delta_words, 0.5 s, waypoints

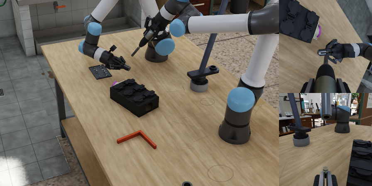R -56 1077 1879, 88 22 -42, -44 1 -90, 2. L 68 848 1816, -50 83 24, -75 -56 36, 34. Camera 1946, 1 55 83, 100 -2 0

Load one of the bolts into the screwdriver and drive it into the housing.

R right 14 up 7 near 7 tipnear 2 close 2 L up 1 tipaway 0 close 10
